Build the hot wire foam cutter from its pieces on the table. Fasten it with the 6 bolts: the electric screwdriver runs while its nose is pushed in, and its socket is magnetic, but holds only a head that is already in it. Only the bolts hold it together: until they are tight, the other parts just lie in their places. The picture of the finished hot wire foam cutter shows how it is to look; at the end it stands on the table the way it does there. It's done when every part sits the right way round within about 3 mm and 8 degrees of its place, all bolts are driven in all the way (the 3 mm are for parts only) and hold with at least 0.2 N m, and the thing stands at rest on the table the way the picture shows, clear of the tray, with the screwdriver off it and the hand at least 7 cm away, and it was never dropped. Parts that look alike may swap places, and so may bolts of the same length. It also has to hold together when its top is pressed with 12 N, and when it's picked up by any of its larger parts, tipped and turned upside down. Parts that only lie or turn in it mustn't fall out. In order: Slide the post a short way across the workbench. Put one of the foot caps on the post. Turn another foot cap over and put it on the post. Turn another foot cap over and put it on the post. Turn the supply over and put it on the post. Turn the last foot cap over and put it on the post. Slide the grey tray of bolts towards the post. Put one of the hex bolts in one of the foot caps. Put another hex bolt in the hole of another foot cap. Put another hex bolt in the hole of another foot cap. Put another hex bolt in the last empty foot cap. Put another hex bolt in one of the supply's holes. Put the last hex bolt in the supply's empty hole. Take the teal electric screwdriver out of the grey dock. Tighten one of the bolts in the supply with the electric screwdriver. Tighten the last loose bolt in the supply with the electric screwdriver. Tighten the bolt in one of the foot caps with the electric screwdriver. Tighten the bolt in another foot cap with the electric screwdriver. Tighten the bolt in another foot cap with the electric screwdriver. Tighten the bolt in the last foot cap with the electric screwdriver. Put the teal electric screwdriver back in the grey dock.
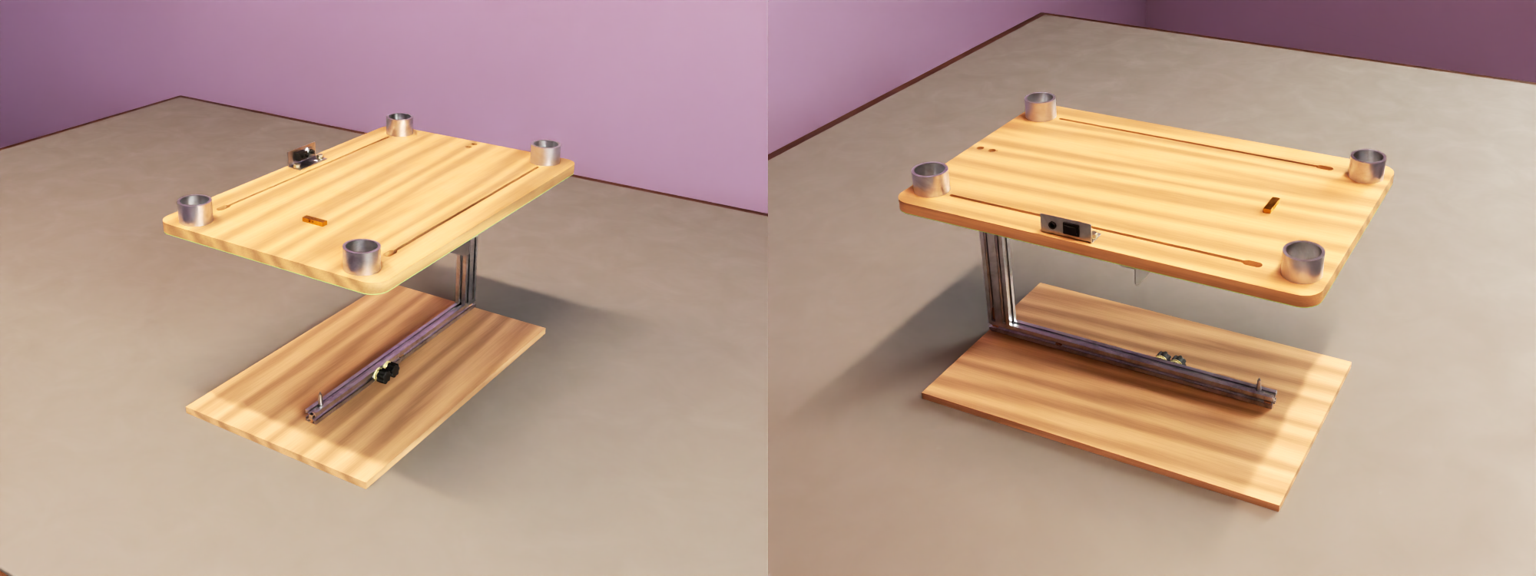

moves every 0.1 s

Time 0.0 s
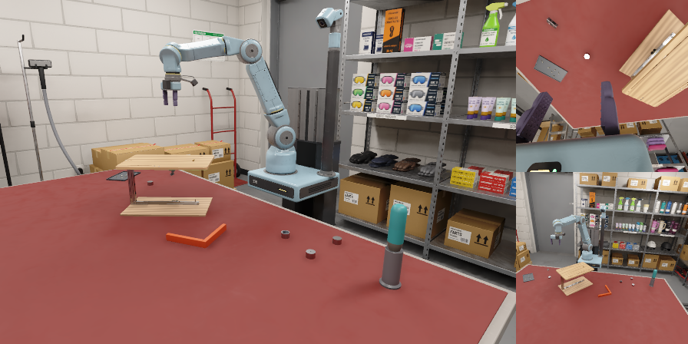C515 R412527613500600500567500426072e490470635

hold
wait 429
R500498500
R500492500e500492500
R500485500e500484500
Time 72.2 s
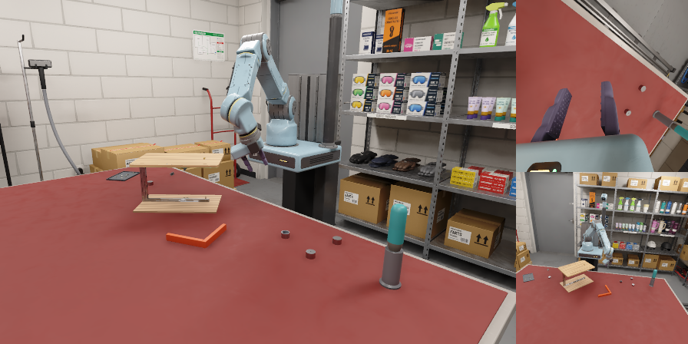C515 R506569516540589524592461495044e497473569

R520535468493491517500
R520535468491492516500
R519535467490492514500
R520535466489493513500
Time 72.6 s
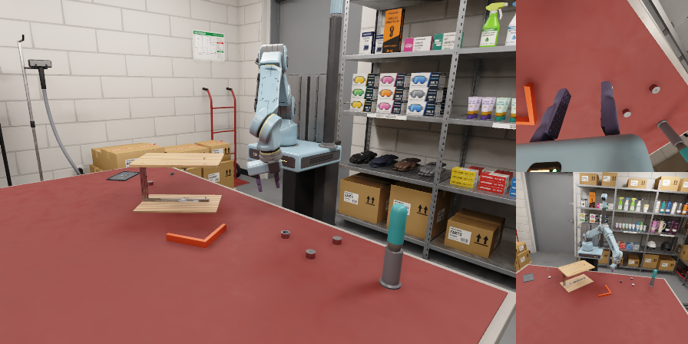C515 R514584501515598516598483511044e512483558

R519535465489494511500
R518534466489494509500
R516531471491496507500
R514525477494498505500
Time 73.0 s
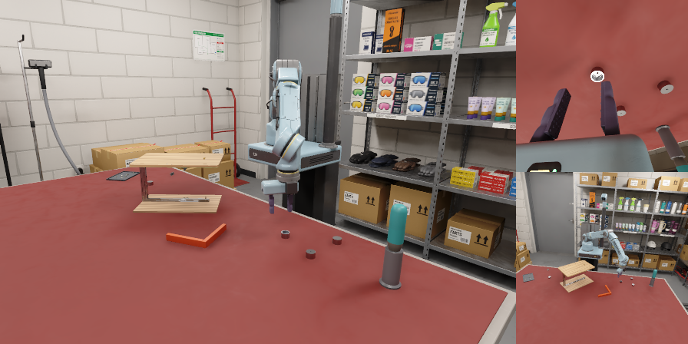C515 R523598487502600503598498520044e524496551

R509518483496499502500
R505512489497499501500
R503506495
hold
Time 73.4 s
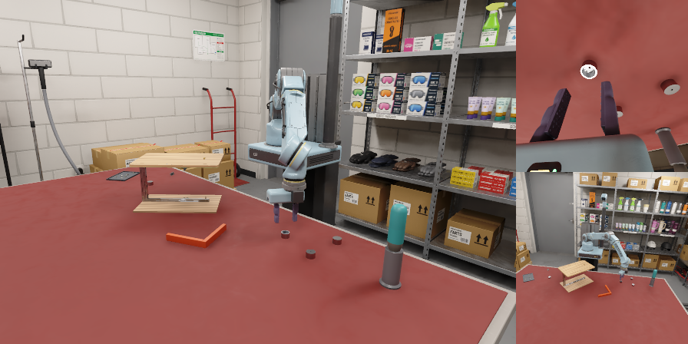C515 R525602483500600500598500521044e527502549

hold
hold
hold
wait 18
R500501500500500500497
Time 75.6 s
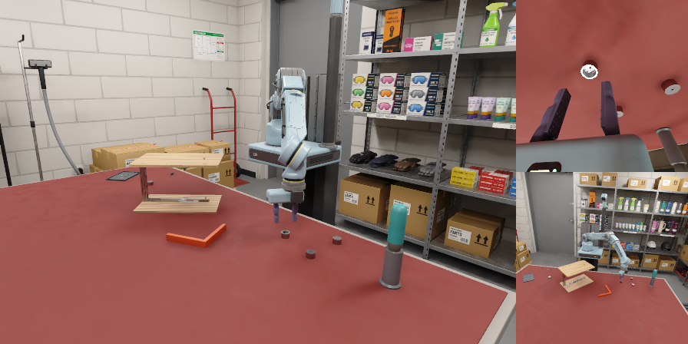C515 R525602483500600500598500521044e527502549

R499505500
R498511500500500500493
R498517501
R498519501
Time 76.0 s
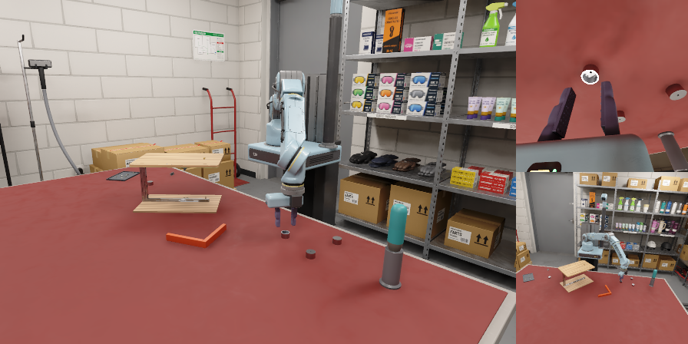C515 R524605483500600500598500521037e527505548

R498517500
R499514500
R500511499
R500508500500500500503
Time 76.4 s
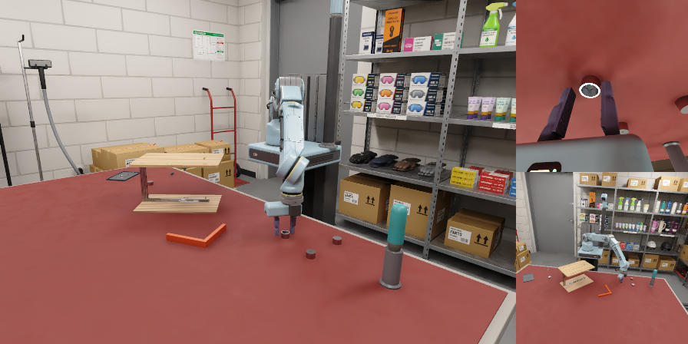C515 R524613484500600500598500521037e526511547

R499504500
hold
R500500500500500500496
R500500500500500500482
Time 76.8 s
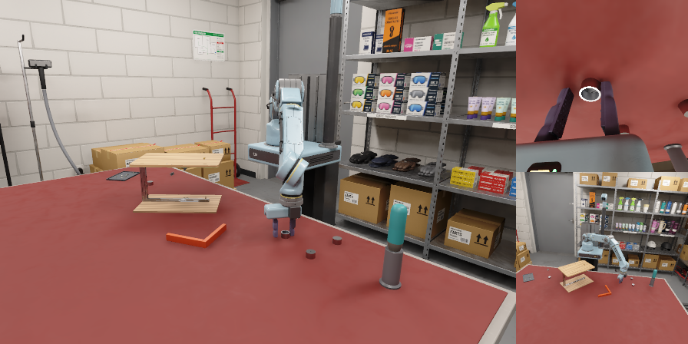C515 R523614483500600500598500521040e526511547

hold
hold
hold
hold
R500500500500500500496
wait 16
R500499500
R500493500
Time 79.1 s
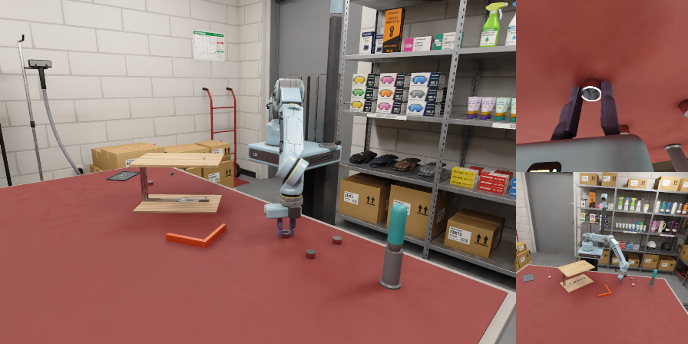C515 R523614484500600500598500521025e526511547

R500486501
R498479503
R494476506501501500500
R487473510
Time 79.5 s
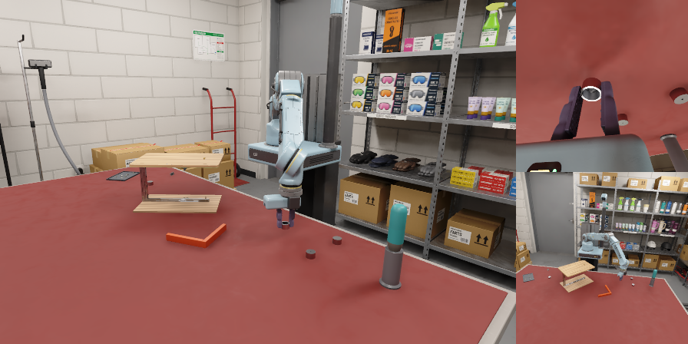C515 R522605485500600500598500520025e525504549

R480471516500502500500
R474468521500503500500
R470467525500504500500
R468468527500504500500
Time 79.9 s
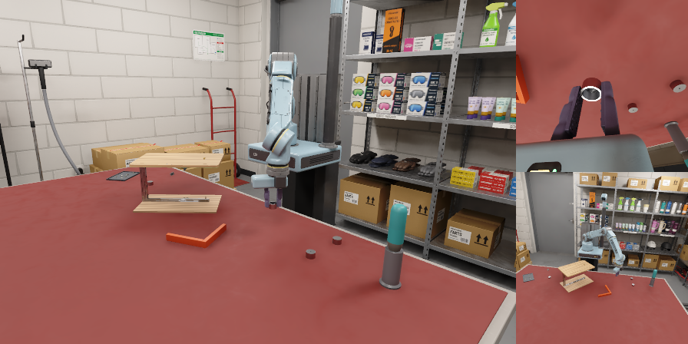C515 R513594492500600500599500517025e519487555

R467469528500505500500
R466471529501505500500
R466473529501505500500
R466474530500505500500
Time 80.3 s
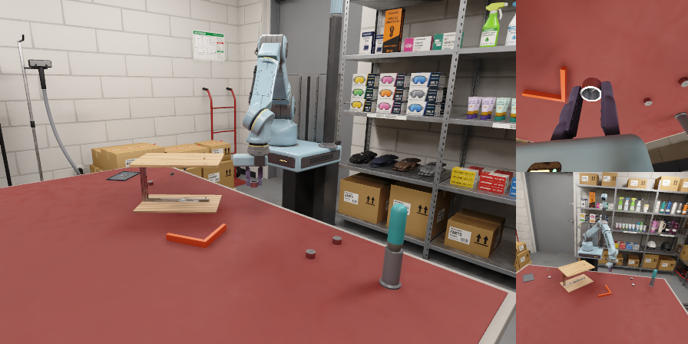C515 R499581505500600500600500510025e511473565

R466475531500505500500e486473524
R465476531500505500500
R464478531501505500500
R463481531501505500500
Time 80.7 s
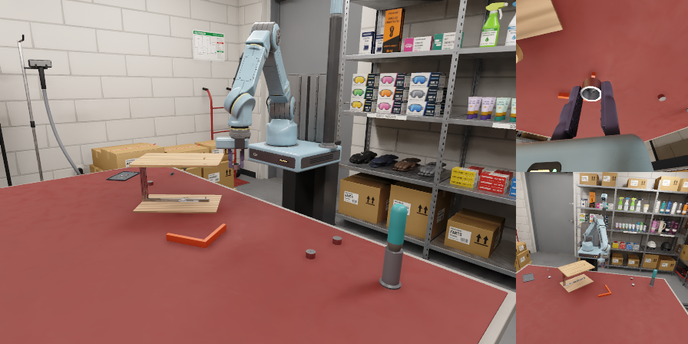C515 R482569520500600500600500501025e505462576

R463485531500504500500
R466490529500503500500
R471496525500503500500
R480501517
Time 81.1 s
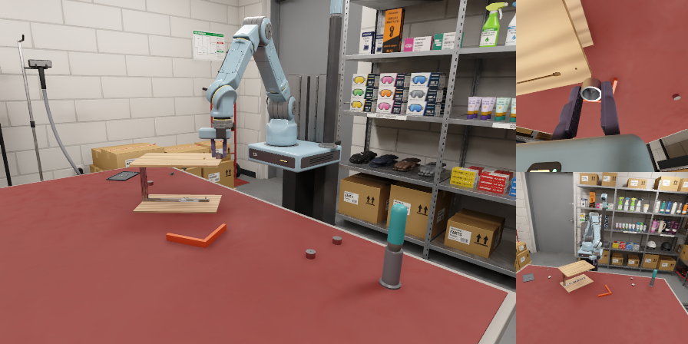C515 R468564533500600499600500495025e497456584

R488504510500501500500
R495503504
hold
hold
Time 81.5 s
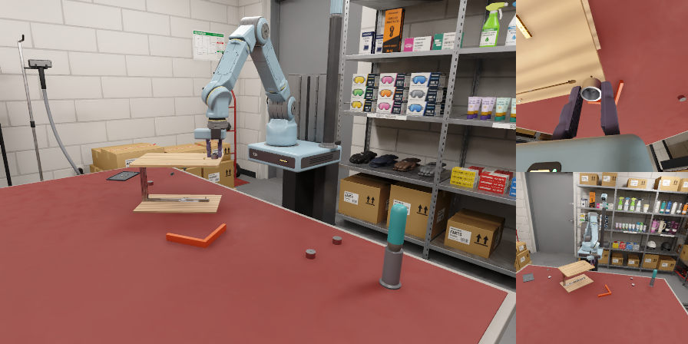C515 R465565536500600499600500494025e495456585

hold
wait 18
R499502500
R499506501
R499509502
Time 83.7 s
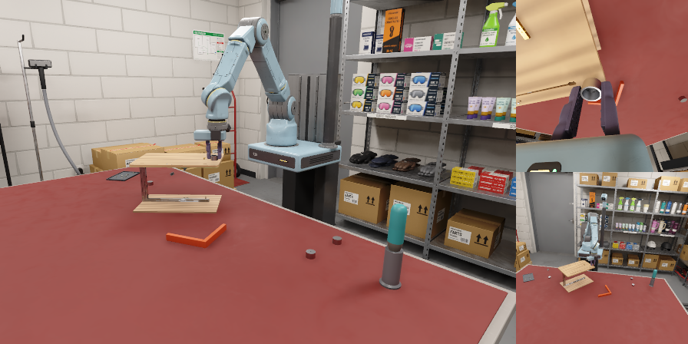C515 R464567536500600499600500494025e495457585

R499509502
R499507501
hold
hold
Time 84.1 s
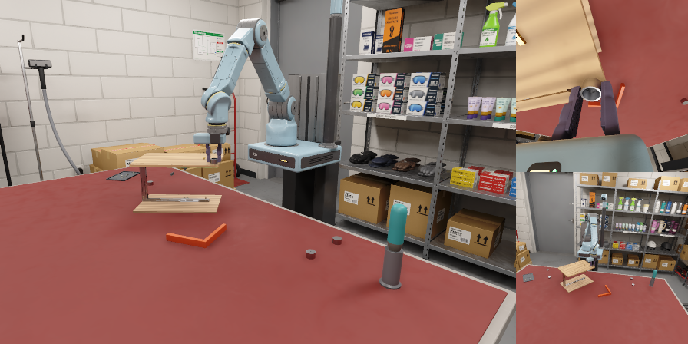C515 R464569536500600499600500494025e494458584

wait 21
R500501499
R500502499
R500502499
R500501500
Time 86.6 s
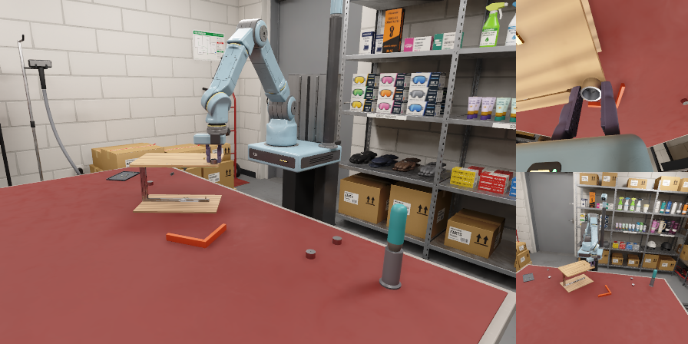C515 R464570536500600499600500494025e493459583

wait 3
R500501500500500500514
R500501500500500500507
hold
hold
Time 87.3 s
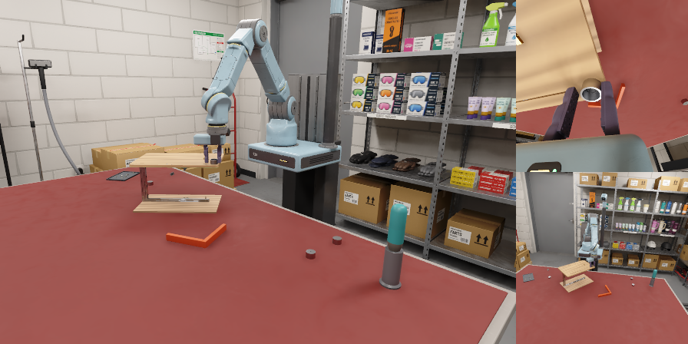C515 R464570536500600499600500494032e493459583

hold
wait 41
R501497500500500500504
R502491500
R502486500
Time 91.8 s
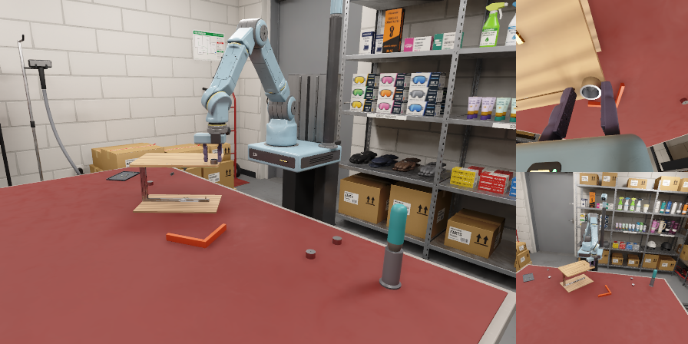C515 R465568536500600499600500494036e494458584

R501481499
R503482497500499499500
R508488493500498499500
R514496486500496499503
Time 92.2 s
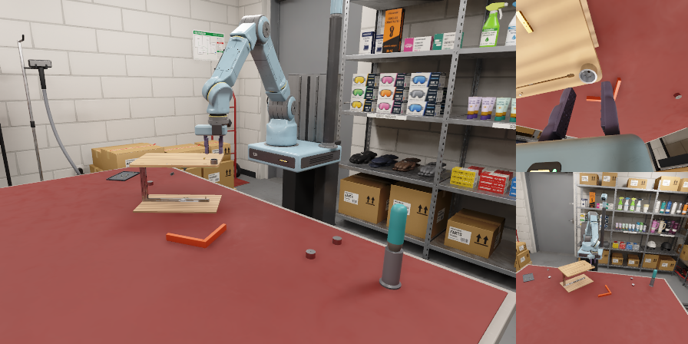C515 R466561535501600499600499496036e496455587

R520502479500491497500
R524506474500485494505
R527511470499478492500
R527515469498474490500
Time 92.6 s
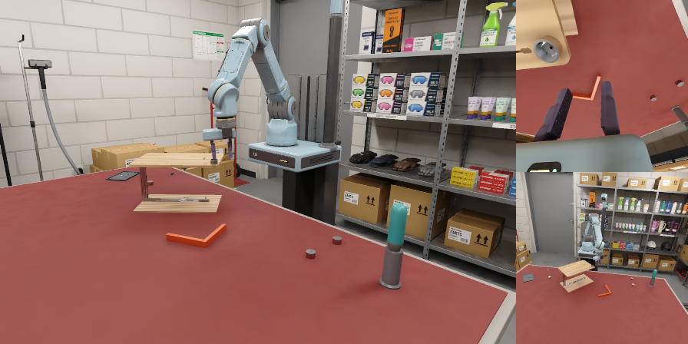C515 R476564523509600500598492518041e495460581

R524517472496473489500
R520518475495472489500
R518518478493473489500
R517519480491473489505
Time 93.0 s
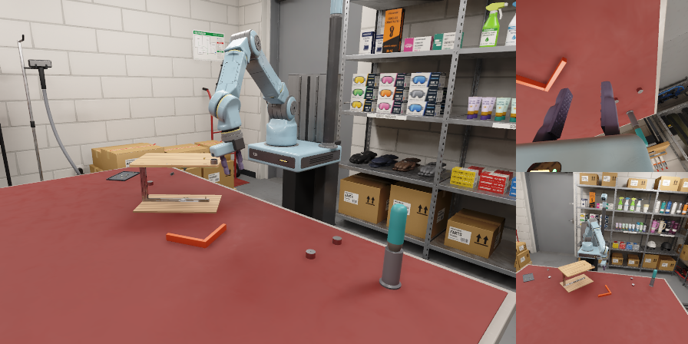C515 R486571512525597500580480557041e486472575

R515521481490474490500
R513524482489474490500
R511526484487474489497
R508528486486476489500
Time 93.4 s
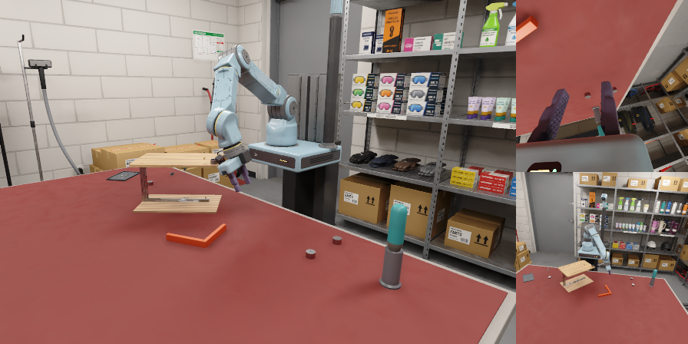C515 R492581504540592497548482586044e476486571

R505532487485477490500
R501535490486479492500
R496534495489485494500
R494528500493491496500
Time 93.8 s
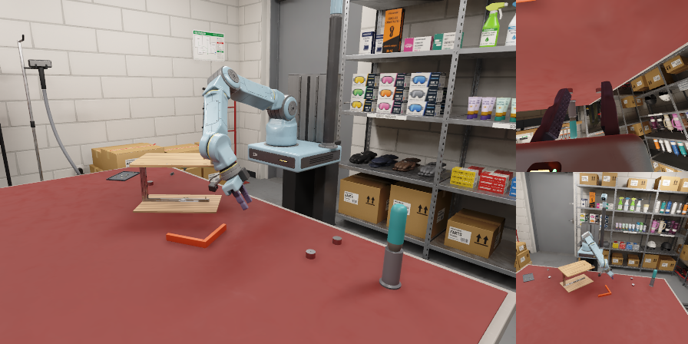C515 R492595500552585494518496598043e467505570

R494520502496496498500
R496512502498499499500
R498505501
hold
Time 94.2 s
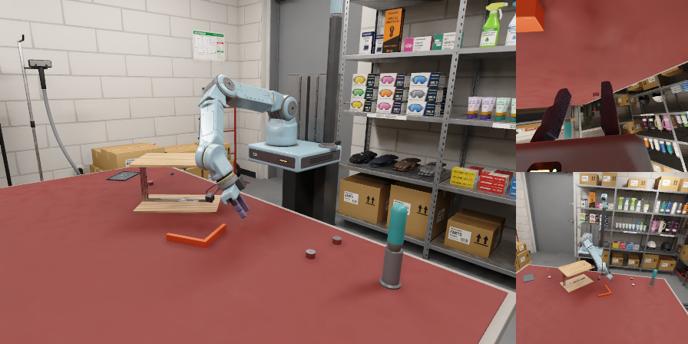C515 R490601501554584493514500599043e464511571

hold
hold
B500501500
B500507500
B500518500
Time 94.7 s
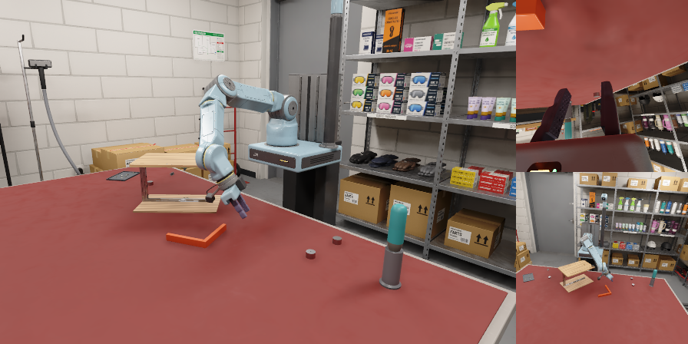C515 R491601500554584492514500599043e465511570

B500532500
B500544499
B500552499
B500557499
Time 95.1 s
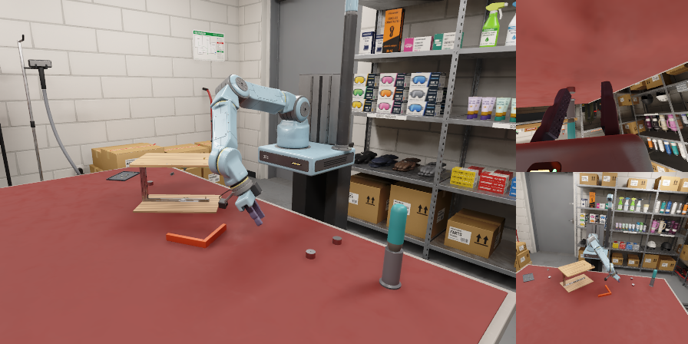C515 R504601485554584492514500599043e476511557

B500560500
B500559500
B500555499
B500548499
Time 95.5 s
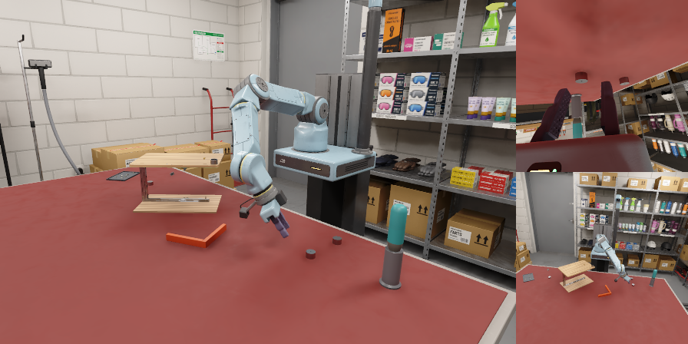C515 R521602466554584492515499599043e493511538

B500538500
B499526500
B499514500
hold
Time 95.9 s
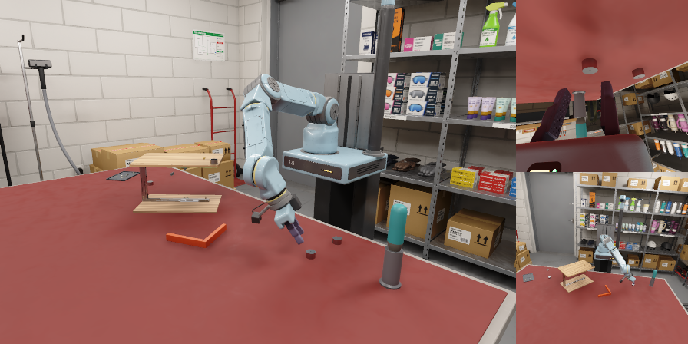C515 R528601459554584493515499599043e502511529

hold
hold
hold
hold
hold
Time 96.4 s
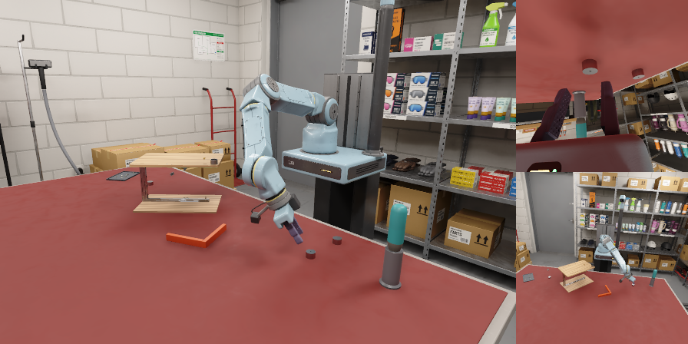C515 R528601459554584492515499599043e502511529

hold
hold
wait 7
R502502499500500500503
R506505498
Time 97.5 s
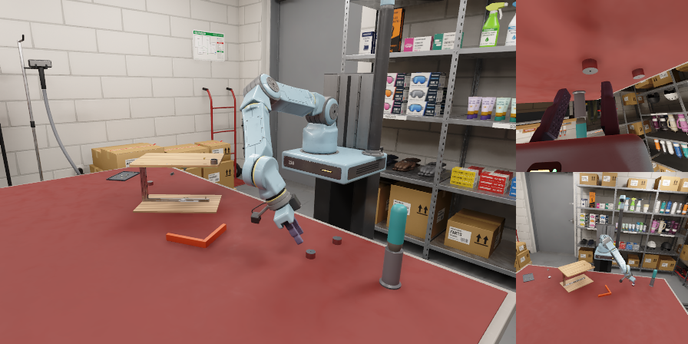C515 R528602459554584492515500599047e502511529

R512510497500500500490
R517515496500499500500
R516517495500499500493
R509517495
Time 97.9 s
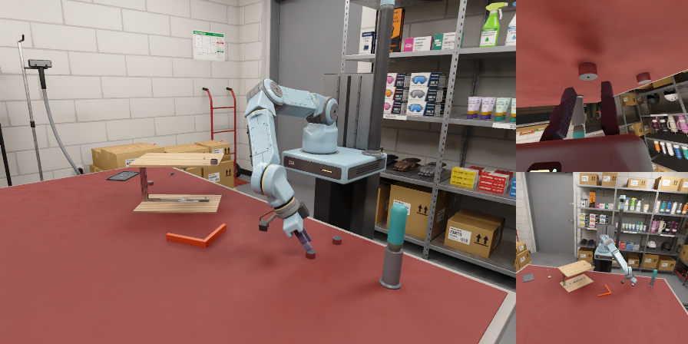C515 R534607457554584493514499599036e505515526

R504515497
R501513498
R500509499
hold
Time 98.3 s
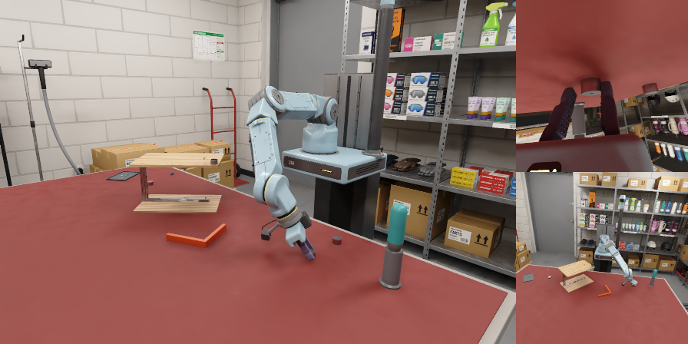C515 R535613456554584493514499599036e506520524

hold
R500500500500500500487
hold
hold
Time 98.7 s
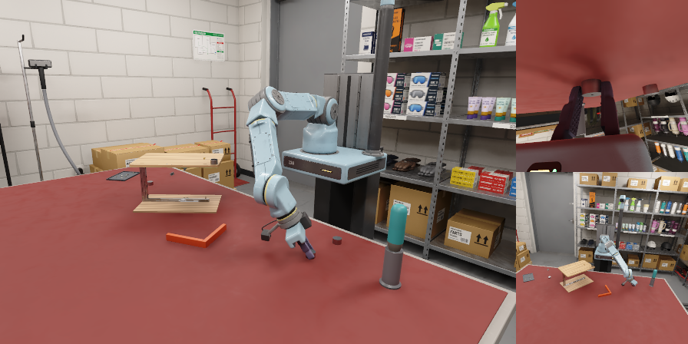C515 R535613456554584493514499599025e506520524

hold
hold
R500500500500500500496
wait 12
R500499500
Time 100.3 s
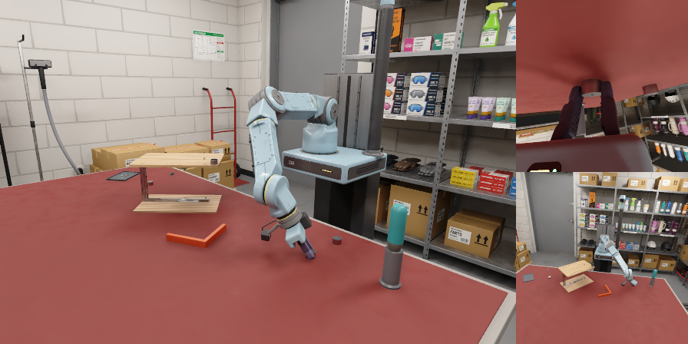C515 R535613456554584493514499599025e506520524

R500496500500500502500
R500493500500500504500
R500494500501500507500
R499497501501500509500
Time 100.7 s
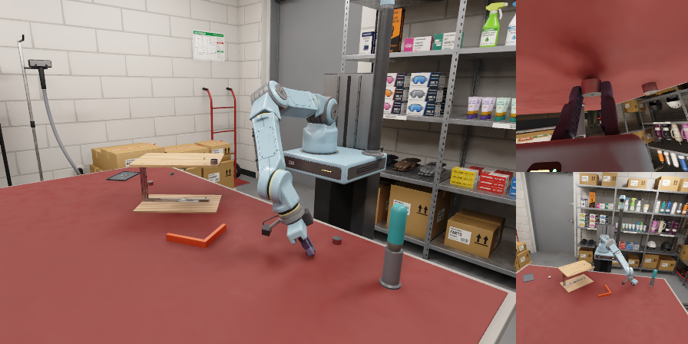C515 R535611456548588494514500599025e508516523

R500498501501500511500
R500499500502500512500
R500499499502500512500
R500499500501500511500
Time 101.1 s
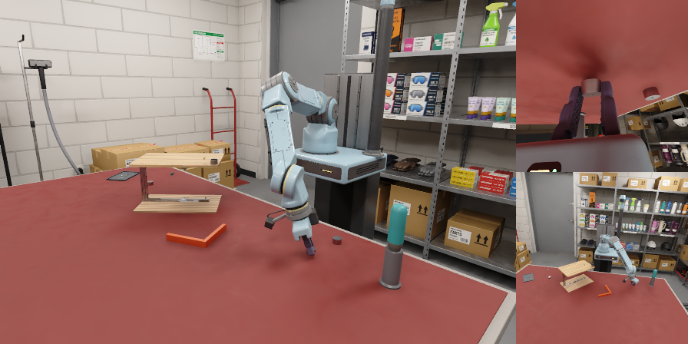C515 R535611456532595496514500599025e516509520

R499499500501500511500
R500500501502500510500
R501500500502500511500
R500500500501499512500
